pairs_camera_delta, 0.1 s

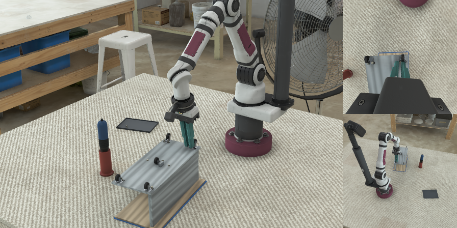R 56 92 1608, 14 83 54, 80 23 -55, 6. Camera 887, -3 -91 -41

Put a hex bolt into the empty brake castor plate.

position x=-1 y=+1 z=+1 grip=-2
